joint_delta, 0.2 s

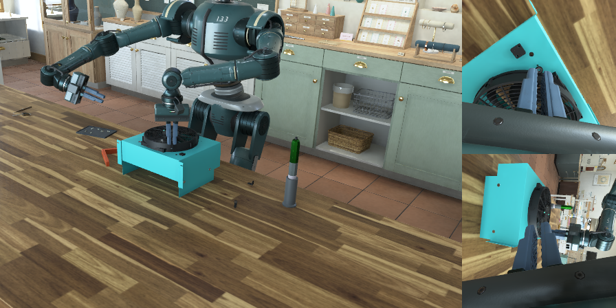R joints 69 36 -83 42 -32 104 146, 495 -208 244, -44 84 -33, -33 19 92, 8. L joints 81 34 -94 85 -98 80 97, 515 168 181, 1 0 -100, 71 -71 0, 7. Torso joints 470. Base. Camera 1641 1207 770, -75 -53 -38, -59 80 5

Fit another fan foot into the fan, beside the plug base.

R500500500500500500500501 L499502500501498498499498
